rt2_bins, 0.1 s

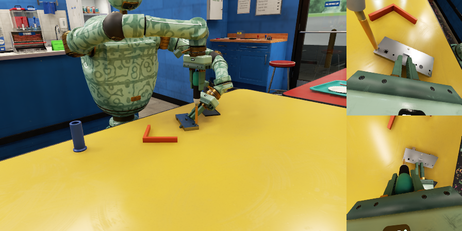R 558 46 185, 0 0 -100, -100 -1 0, 34. L 490 85 31, -20 -77 -61, -97 25 0, 12. Base. Camera 1215 -626 411, -72 60 -35, 65 76 -3

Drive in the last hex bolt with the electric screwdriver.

0 128 128 126 128 128 128 198 128 128 128 128 128 128 226 128 128 128
